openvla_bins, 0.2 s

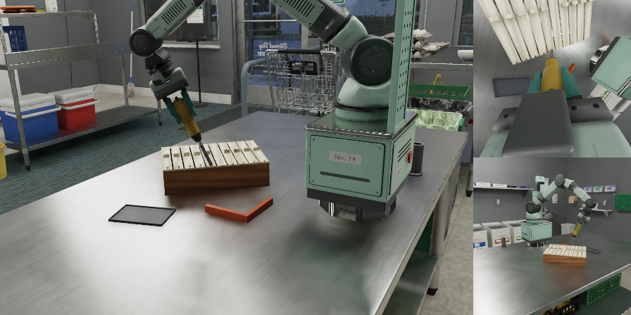R -141 -117 1274, 42 84 34, 89 -45 1, 37. Camera 513, -3 -95 -31

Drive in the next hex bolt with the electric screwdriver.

127 122 126 128 128 128 1
